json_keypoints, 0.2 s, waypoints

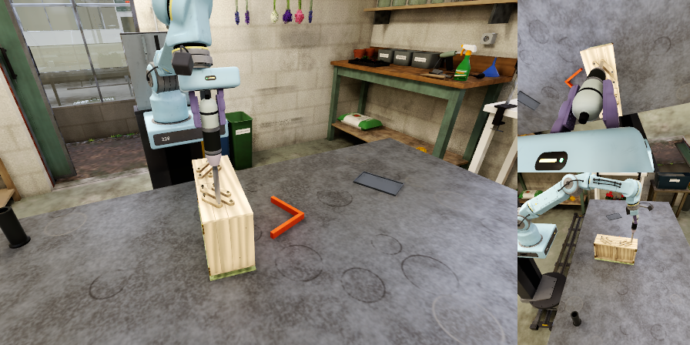R 783 -17 367, 26 -3 -96, -11 -99 0, 33. Base. Camera 1273 -111 521, -81 34 -48, 40 92 -2
{"arm": {"points": [751.7, -12.9, 482.4, 786.3, 9.6, 366.7, 780.3, -42.8, 366.7]}, "base": [0.0, 0.0, 0.000]}

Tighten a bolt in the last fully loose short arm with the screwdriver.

{"arm": {"points": [752.2, -13.1, 476.5, 785.7, 3.4, 360.7, 781.0, -36.7, 360.7]}, "base": [0.0, 0.1, 0.000]}
